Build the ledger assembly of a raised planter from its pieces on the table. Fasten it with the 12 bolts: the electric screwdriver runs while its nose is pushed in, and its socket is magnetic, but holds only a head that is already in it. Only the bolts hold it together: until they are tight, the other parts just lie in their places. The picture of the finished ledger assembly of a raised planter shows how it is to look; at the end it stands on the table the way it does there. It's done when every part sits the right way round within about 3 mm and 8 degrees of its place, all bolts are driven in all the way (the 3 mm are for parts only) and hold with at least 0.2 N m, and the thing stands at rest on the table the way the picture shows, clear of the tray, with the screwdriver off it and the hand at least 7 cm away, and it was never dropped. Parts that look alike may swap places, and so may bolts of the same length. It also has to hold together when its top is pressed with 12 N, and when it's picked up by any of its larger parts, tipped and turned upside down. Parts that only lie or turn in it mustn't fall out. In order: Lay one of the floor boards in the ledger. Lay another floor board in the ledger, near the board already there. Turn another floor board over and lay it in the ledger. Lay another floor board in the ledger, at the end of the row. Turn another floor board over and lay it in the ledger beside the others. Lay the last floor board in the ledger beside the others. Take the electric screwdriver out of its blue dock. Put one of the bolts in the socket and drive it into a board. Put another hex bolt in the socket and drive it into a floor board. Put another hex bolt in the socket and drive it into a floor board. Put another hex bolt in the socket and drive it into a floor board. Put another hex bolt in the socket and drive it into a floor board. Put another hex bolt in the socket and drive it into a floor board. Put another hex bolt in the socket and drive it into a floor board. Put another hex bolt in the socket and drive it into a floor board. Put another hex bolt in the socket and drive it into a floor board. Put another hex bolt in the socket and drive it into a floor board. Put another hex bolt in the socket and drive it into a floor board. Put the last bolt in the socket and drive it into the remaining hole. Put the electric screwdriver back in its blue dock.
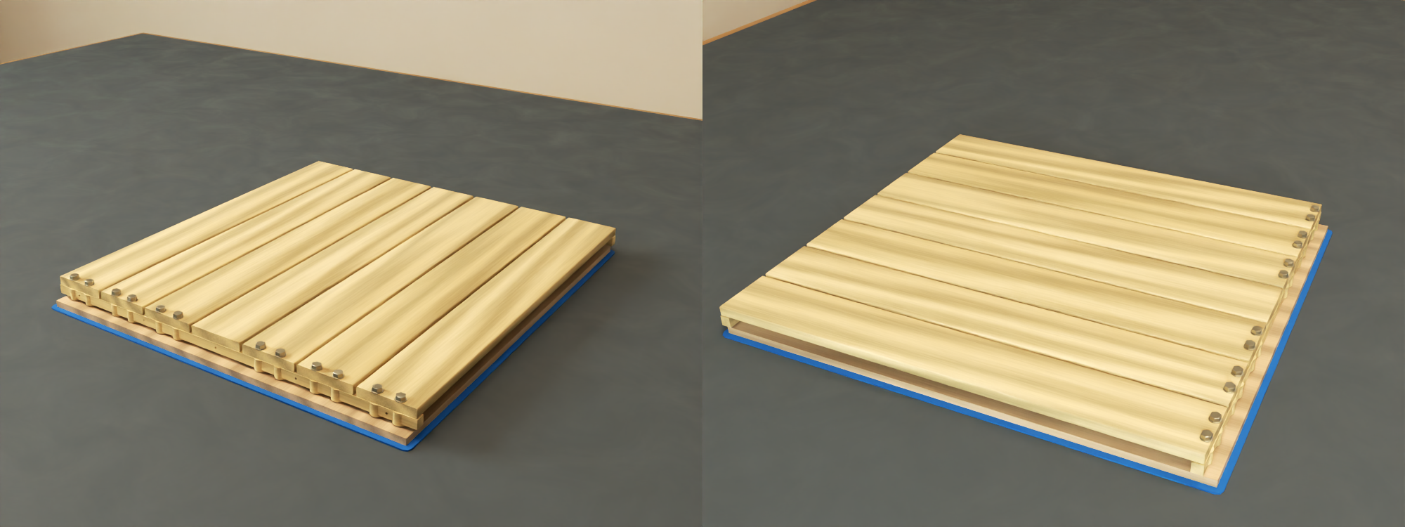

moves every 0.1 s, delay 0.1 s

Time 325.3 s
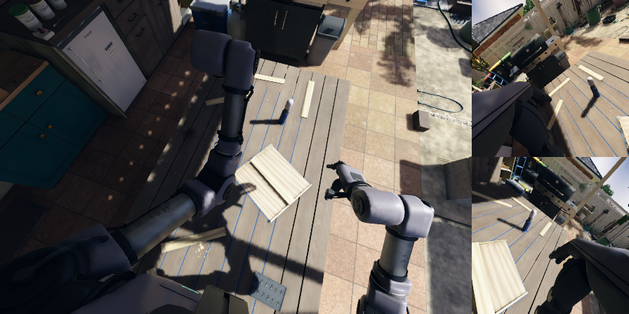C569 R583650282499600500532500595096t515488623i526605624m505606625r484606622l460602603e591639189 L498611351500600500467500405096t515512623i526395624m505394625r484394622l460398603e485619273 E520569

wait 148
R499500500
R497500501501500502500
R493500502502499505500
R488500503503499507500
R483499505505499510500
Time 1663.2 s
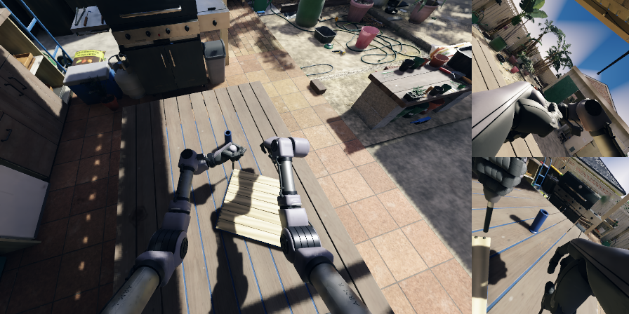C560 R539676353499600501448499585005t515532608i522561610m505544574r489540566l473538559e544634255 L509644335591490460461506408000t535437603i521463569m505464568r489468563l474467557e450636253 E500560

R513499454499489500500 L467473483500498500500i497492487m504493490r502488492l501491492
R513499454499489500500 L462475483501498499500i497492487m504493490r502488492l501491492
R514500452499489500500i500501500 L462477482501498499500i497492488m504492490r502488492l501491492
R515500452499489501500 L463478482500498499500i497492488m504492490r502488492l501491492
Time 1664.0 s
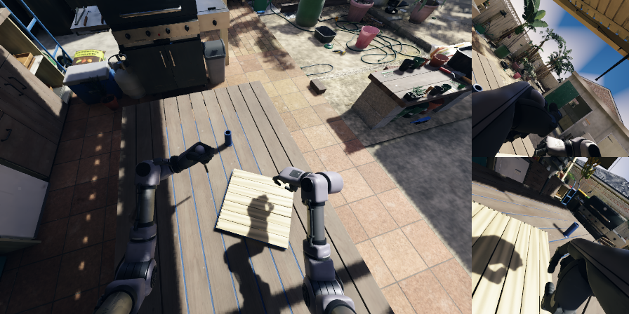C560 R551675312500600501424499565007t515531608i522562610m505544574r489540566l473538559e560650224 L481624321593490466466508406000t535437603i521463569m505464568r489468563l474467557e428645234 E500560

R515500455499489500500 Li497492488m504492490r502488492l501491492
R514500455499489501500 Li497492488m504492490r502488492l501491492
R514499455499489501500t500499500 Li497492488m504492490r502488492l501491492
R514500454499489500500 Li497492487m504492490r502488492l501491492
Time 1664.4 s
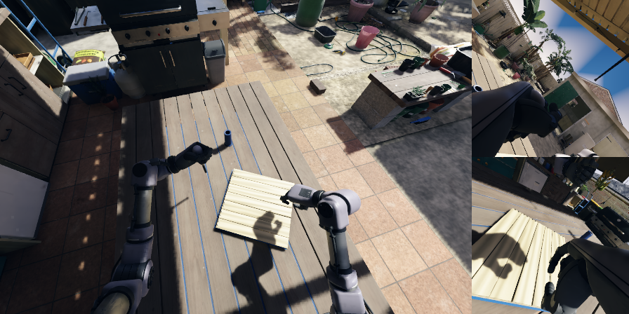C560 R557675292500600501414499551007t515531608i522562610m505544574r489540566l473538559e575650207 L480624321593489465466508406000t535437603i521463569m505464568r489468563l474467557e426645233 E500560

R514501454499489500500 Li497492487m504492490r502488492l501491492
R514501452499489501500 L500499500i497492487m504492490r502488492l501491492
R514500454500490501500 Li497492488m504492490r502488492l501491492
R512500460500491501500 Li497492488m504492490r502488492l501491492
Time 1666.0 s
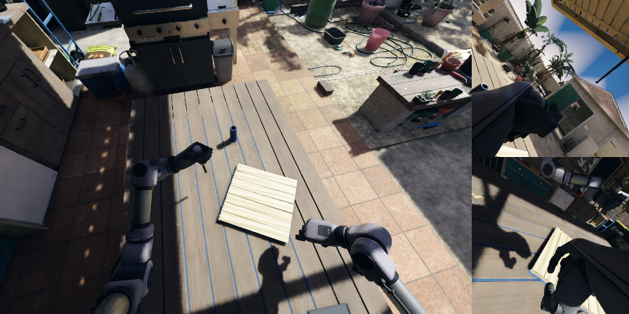C560 R568680261499600500404500529007t515531608i522562610m505544574r489540566l473538559e619628182 L481629319594489467467508406000t535437603i521463569m505464568r489468563l474467557e428650234 E500560

Li497492487m504492490r502488492l501491492 B453488539
Li497492487m504492490r502488492l501491492 B447486545
Li497492487m504492490r502488492l501491492 B444484548
Li497492488m504492490r502488492l501491492 B439482552
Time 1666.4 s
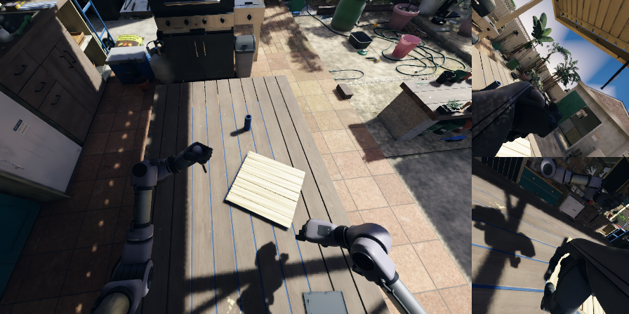C560 R565677260499600499404500528007t515531608i522562610m505544574r489540566l473538559e617625181 L477626317594489468468508405000t535437603i521463569m505464568r489468563l474467557e426647233 E500560

Li497492488m504492490r502488492l501491492 B436482554
Li497492487m504492490r502488492l501491492 B435481555
Li497492487m504492490r502488492l501491492 B434481556
L501499501500500500500i497492487m504492490r502488492l501491492 B433480557
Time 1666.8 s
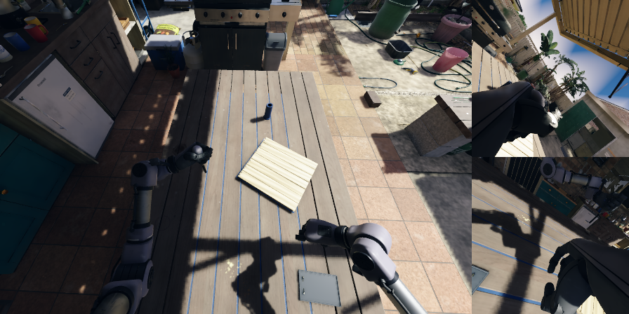C560 R568677260499600499404500527007t515531608i522562610m505544574r489540566l473538559e620624182 L480625317594489468469508405000t535437603i521463569m505464568r489468563l474467557e429647234 E500560

L501500499i497492487m504492490r502488492l501491492 B434481556
Li497492487m504492490r502488492l501491492 B435481555
Li497492487m504492490r502488492l501491492 B439482552
Li497492487m504492490r502488492l501491492 B444484548
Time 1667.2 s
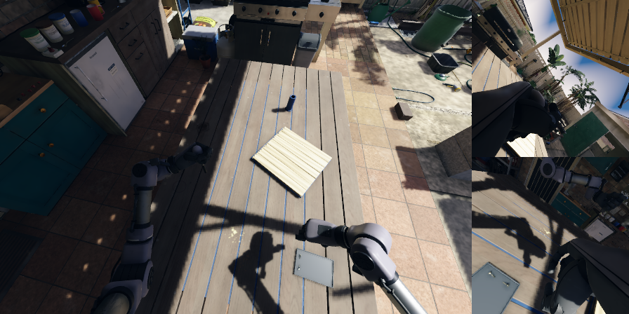C560 R565678259500600499404500529007t515531608i522562610m505544574r489540566l473538559e615625180 L478627318593489466467507406000t535437603i521463569m505464568r489468563l474467557e425648235 E500560

Li497492488m504492490r502488492l501491492 B449486544
Li497492488m504492490r502488492l501491492 B454487540
Li497492487m504492490r502488493l501491492 B459489534
Li497492487m504492490r502488493l501491492 B467492528
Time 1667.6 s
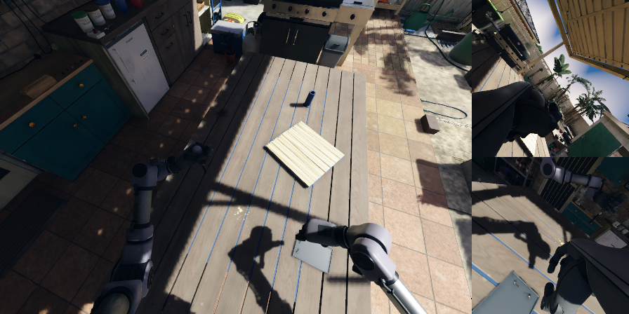C560 R567678260500600499404500529007t515531608i522562610m505544574r489540566l473538559e618625181 L480626318594489467467507406000t535437603i521463569m505464568r489468563l474467557e427648234 E500560

Li497492487m504492490r502488492l501491492 B473493523
Li497492487m504492490r502488492l501491492 B481495516
Li497492487m504492490r502488492l501491492 B490498509
Li497492487m504492490r502488492l501491492
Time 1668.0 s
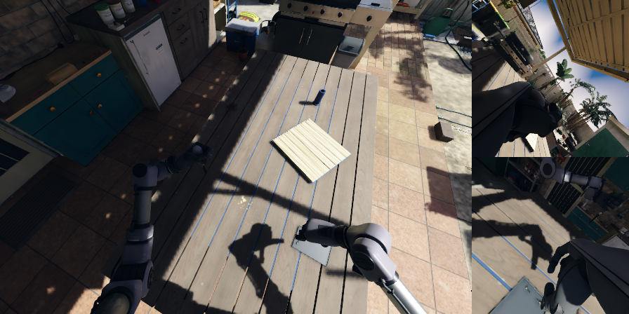C560 R566675263500600499405500530007t515531608i522562610m505544574r489540566l473538559e616622183 L479623322593488466467507406000t535437603i521463569m505464568r489468563l474467557e425645235 E500560

Li497492487m504492490r502488492l501491492
Li497492487m504492490r502488492l501491492
Li497492487m504492490r502488492l501491492
Li497492488m504492490r502488492l501491492
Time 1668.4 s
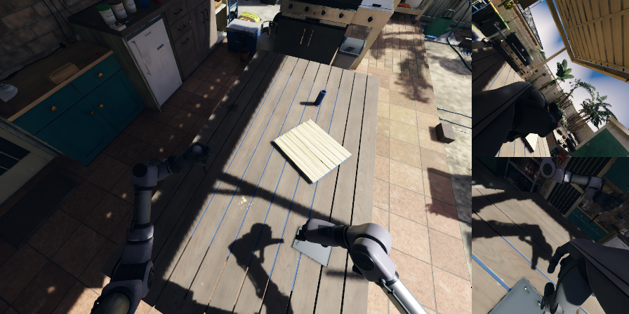C560 R566675263499600500405500530007t515531608i522562610m505544574r489540566l473538559e616622183 L480623323593489465466508406000t535437603i521463569m505464568r489468563l474467557e425645236 E500560

Li497492488m504492490r502488492l501491492
Li497492487m504492490r502488492l501491492
Li497492487m504492490r502488492l501491492
Li497492487m504492490r502488492l501491492
Li497492487m504492490r502488492l501491492
Li497492487m504492490r502488492l501491492
R500505500 Li497492487m504492490r502488492l502491492
R501517499 Li497492487m504492490r502488492l502491492
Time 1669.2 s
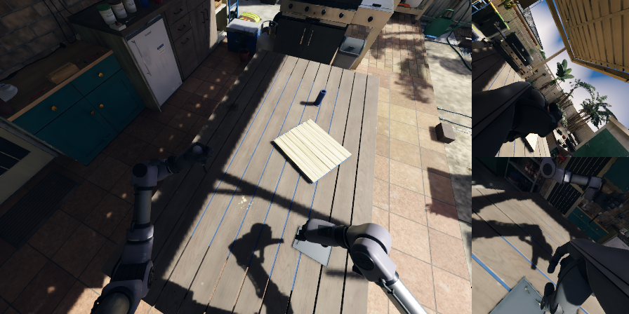C560 R566675263499600500405500530007t515531608i522562610m505544574r489540566l473538559e616622183 L480623323593488465466508406000t535437603i521463569m505464568r489468563l474467557e425645236 E500560

R501529498 Li497492488m504492490r502488492l502491492
R502537496 Li497492488m504492490r502488492l502491492
R502537496 Li497492487m504492490r502488492l502491492
R502533498 Li497492487m504492490r502488492l502491492
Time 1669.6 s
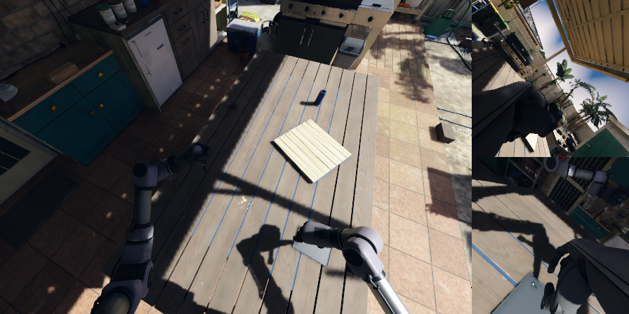C560 R566686262499600500405499530007t515531608i522562610m505544574r489540566l473538559e606630179 L480623323593489465466508406000t535437603i521463569m505464568r489468563l474467557e425645236 E500560

R501523499 Li497492487m504492490r502488492l502491492
R500511500 Li497492487m504492490r502488492l502491492
R500502500 Li497492487m504492490r502488492l502491492
Li497492487m504492490r502488492l502491492
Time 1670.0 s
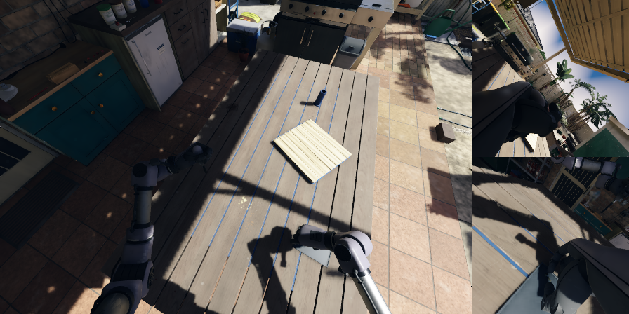C560 R567696262499600500405499530007t515531608i522562610m505544574r489540566l473538559e598636178 L480623323593489465466508406000t535437603i521463569m505464568r489468563l474467557e425645236 E500560

Li497492487m504492490r502488492l502491492
Li497492488m504492490r502488492l502491492
Li497492488m504492490r502488492l502491492
Li497492487m504492490r502488492l502491492
Li497492487m504492490r502488492l502491492
Li497492487m504492490r502488492l502491492
Li497492487m504492490r502488492l502491492
Li497492487m504492490r502488492l502491492
Li497492487m504492490r502488492l502491492
Li497492487m504492490r502488492l502491492
Li497492488m504492490r502488492l502491492
Li497492488m504492490r502488492l502491492
Li497492487m504492490r502488492l502491492
Li497492487m504492490r502488492l502491492
Li497492487m504492490r502488492l502491492
Li497492487m504492490r502488492l502491492
R499501502500502500500 Li497492487m504492490r502488492l502491492
R497502504500505500500 Li497492487m504492490r502488492l502491492
R496503504500505500500 Li497492487m504492490r502488492l502491492
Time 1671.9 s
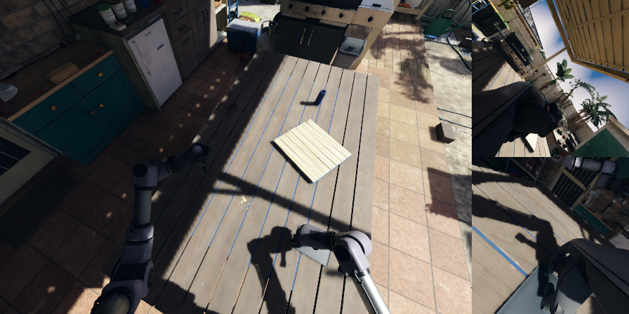C560 R567696262499600500405499531007t515531608i522562610m505544574r489540566l473538559e597636178 L480623323593488465466508406000t535437603i521463569m505464568r489468563l474467557e425645236 E500560

R498504502 Li497492488m504492490r502488492l502491492
R500504501 Li497492488m504492490r502488492l502491492
R500504501 Li497492487m504492490r502488492l502491492
R500505501 Li497492487m504492490r502488492l502491492
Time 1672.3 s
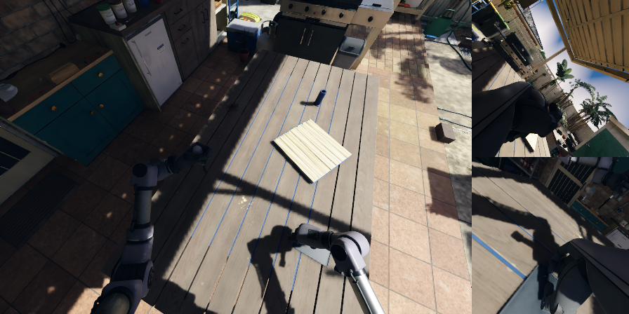C560 R566698263499600500407499535007t515531608i522562610m505544574r489540566l473538559e594638178 L480623323593488465466508406000t535437603i521463569m505464568r489468563l474467557e425645236 E500560

R500500500i500501500 Li497492487m504492490r502488492l502491492
Li497492487m504492490r502488492l502491492
Ri500502501 Li497492487m504492490r502488492l502491492
Li497492487m504492490r502488492l502491492
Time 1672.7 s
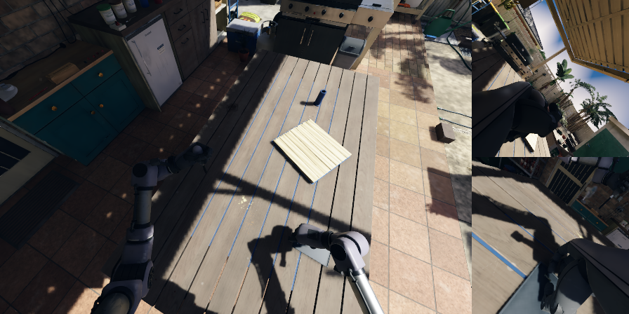C560 R566698263499600500406499535008t515531608i522562609m505544574r489540566l473538559e594638178 L480623323593488465466508406000t535437603i521463569m505464568r489468563l474467557e425645236 E500560

Li497492487m504492490r502488492l502491492
Li497492488m504492490r502488492l502491492
Li497492488m504492490r502488492l502491492
Li497492487m504492490r502488492l502491492
R501500500 Li497492487m504492490r502488492l502491492
R502501499 Li497492487m504492490r502488492l502491492
R502501498i500500501 Li497492487m504492490r502488492l502491492
R502501497 Li497492487m504492490r502488492l502491492
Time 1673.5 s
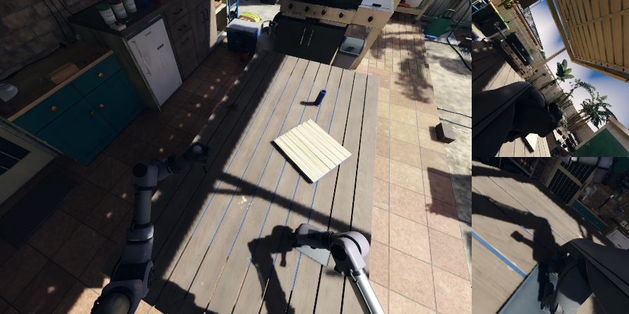C560 R566698263499600500406499535008t515531608i522563609m505544574r489540566l473538559e595637178 L480623323593489465466508406000t535437603i521463569m505464568r489468563l474467557e425645236 E500560

R502501497 Li497492487m504492490r502488492l502491492
R503501497 Li497492487m504492490r502488492l502491492
R503500498 Li497492487m504492490r502488492l502491492
R502500499 Li497492488m504492490r502488492l502491492
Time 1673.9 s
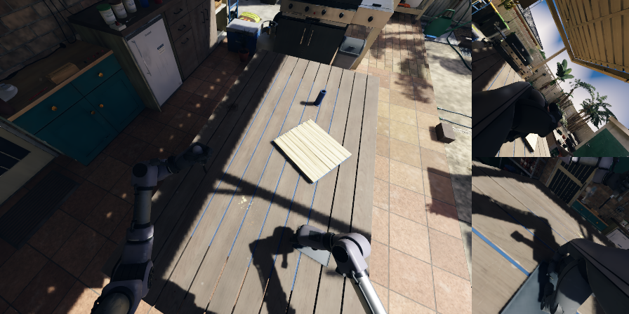C560 R567699261499600500406500535008t515530608i522563610m505544574r489540566l473538559e597636177 L480623323593489465466508406000t535437603i521463569m505464568r489468563l474467557e425645236 E500560

R502501499i500500499 Li497492488m504492490r502488492l502491492
R502501498 Li497492487m504492490r502488492l502491492
Li497492487m504492490r502488492l502491492
Li497492487m504492490r502488492l502491492
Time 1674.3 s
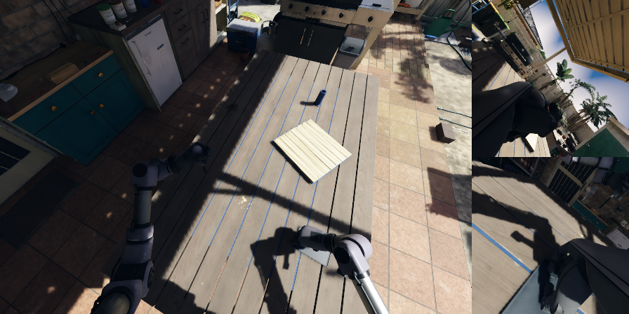C560 R568699261499600500406500535008t515530608i522562609m505544574r489540566l473538559e598635176 L480623323593488465466508406000t535437603i521463569m505464568r489468563l474467557e425645236 E500560

Li497492487m504492490r502488492l502491492
Li497492487m504492490r502488492l502491492
Li497492487m504492490r502488492l502491492
Li497492487m504492490r502488492l502491492
R500499501 Li497492488m504492490r502488493l502491492
R500496501 Li497492488m504492490r502488493l502491492
R499494502501498500500 Li497492487m504492490r502488492l502491491
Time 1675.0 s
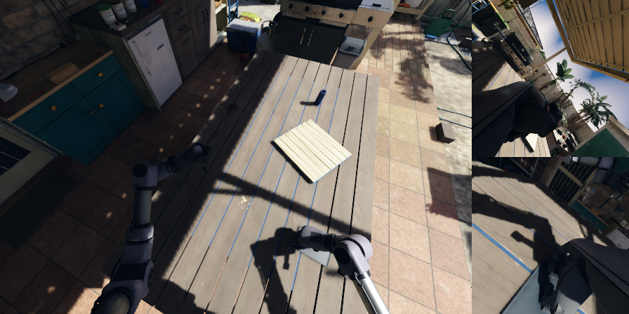C560 R568699261499600500407499535008t515530608i522563609m505544574r489540566l473538559e598635177 L480623323593488465466508406000t535437603i521463569m505464568r489468563l474467557e425645236 E500560

R500495502501492500500 Li497492487m504492490r502488492l502491491
R500497501500487500500 Li497492487m504492490r502488492l502491492
R500498502500484500500 Li497492487m504492490r502488492l502491492
R499499501500482500500t500501500i500499500 Li497492488m504492490r502488492l502491492
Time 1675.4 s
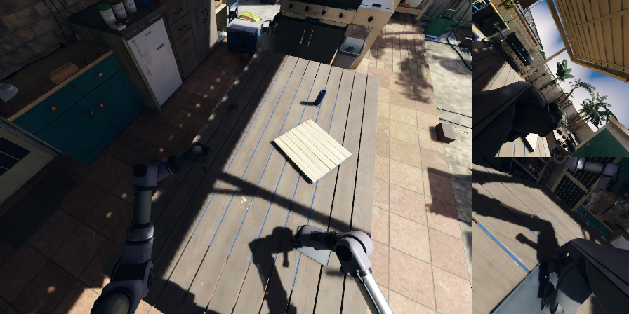C560 R568697261499600501403499525008t515530608i522563609m505544574r489540566l473538559e599635179 L480623323593488465466508406000t535437603i521463569m505464568r489468563l474467557e425645236 E500560

R499499501499483500500t501503499i500497499m500500498r500500499l500500499 Li497492488m504492490r502488492l502491492
R500499501499483500500t501505498i500496498m500500497r500500497l500500497 Li497492487m504492490r502488492l502491492
R500499501500483500500t500500501i500500501m500500501r500499500l500500501 Li497492487m504492490r502488492l501491492
R500499501500483500500i500501501m500500502r500500501l500500501 Li497492487m504492490r502488493l501491492
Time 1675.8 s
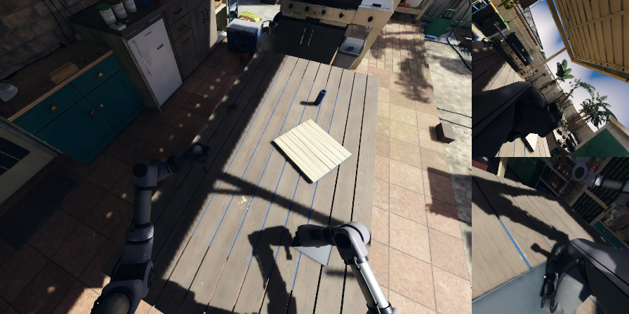C560 R568696262499600501400499495003t516534607i522559608m505544572r489540564l473538558e596640187 L480623323593488465466508406000t535437603i521463569m505464568r489468563l474467557e425645236 E500560

R500500501500484500500t499498501r500500502 Li497492488m504492491r502488493l501491492
R500500501500487500500 Li497492488m504492490r502488493l501491492
R500500501499493500500 Li497492487m504492490r502488492l501491492
Li497492487m504492490r502488492l501491492
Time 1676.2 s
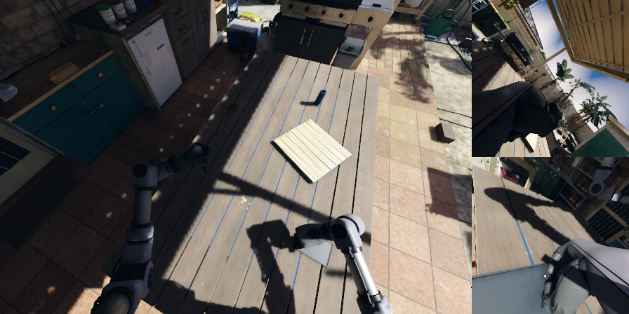C560 R568696262499600501403499475006t515532608i522561610m505544575r489540566l473538559e593642191 L480623323593488465466508406000t535437603i521463569m505464568r489467563l474467557e425645236 E500560

Li497492487m504492490r502488492l501491492
Li497492487m504492490r502488492l501491492
Li497492487m504493490r502488492l501491492
Li497492487m504493490r502488492l501491492
Li497492487m504492490r502488492l501491492
Li497492487m504492490r502488492l501491492
Li497492487m504492490r502488492l501491492
Li497492487m504492490r502488492l501491492
Li497492487m504492490r502488492l501491492
Li497492488m504492490r502488492l501491492
Li497492488m504492490r502488492l501491492
Li497492487m504492490r502488493l501491492
Li497492487m504493490r502488493l501491493
R499500500500498500500 Li497492487m504493490r502488492l501491493
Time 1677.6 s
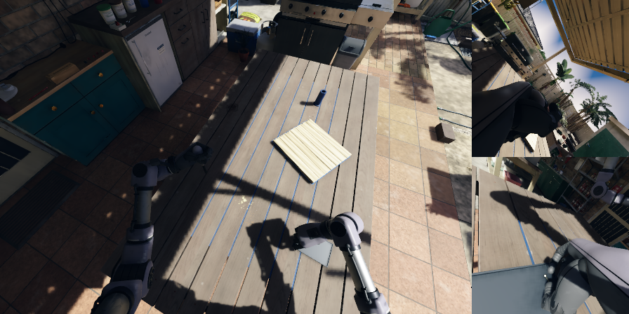C560 R568696262499600500404499473006t515532608i522561610m505544575r489540566l473538559e592643192 L480623323593488465466508406000t535437603i521463569m505464568r489468563l474467557e425645236 E500560

R497502501500495500500 Li497492487m504493490r502488492l501491492
R495504502500493500500 Li497492487m504493490r502488492l501491492
R496503502500495500500 Li497492487m504493490r502488492l501491492
Li497492487m504492490r502488492l501491492
